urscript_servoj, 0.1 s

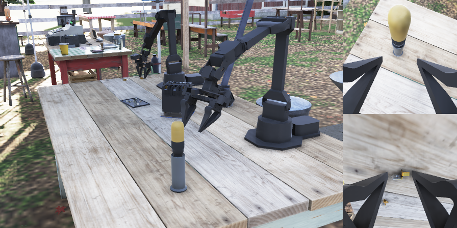R joints -78 5 128 19 51 67, 170 -752 18, 23 9 -97, -38 92 -1, 42. L joints -21 -2 109 1 42 -2, 474 625 172, 49 17 -85, 34 -94 1, 61. Camera 897 1484 525, -36 -88 -31, -92 39 -2
servoj([-1.3648, 0.0931, 2.2313, 0.3237, 0.8818, 1.1698]) # right
rq_move(92) # right
servoj([-0.3671, -0.0408, 1.8967, 0.0248, 0.7356, -0.0299]) # left
rq_move(18) # left

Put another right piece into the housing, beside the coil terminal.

servoj([-1.3648, 0.0956, 2.2350, 0.3293, 0.8742, 1.1671]) # right
rq_move(19) # left
